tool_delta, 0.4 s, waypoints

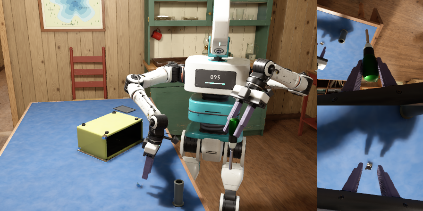R -44 753 1259, -20 98 6, -24 1 -97, 41. L 268 463 1066, -44 84 -33, 59 0 -81, 38. Base. Camera 829, 0 33 95, 100 -1 0

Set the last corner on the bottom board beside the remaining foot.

R491496514491505447510 L499499499501500500463 B500500500
